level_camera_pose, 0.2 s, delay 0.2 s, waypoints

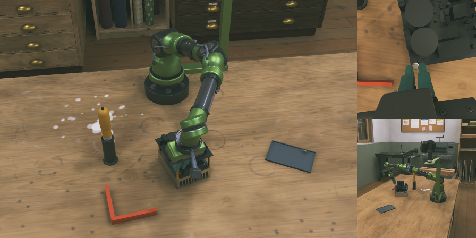R 3 949 884, -17 94 30, 90 2 43, 11. Camera 1070, 0 66 75, 100 0 0
R501737471483594530590502543011

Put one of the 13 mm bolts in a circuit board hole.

R501738471483594530590502543000
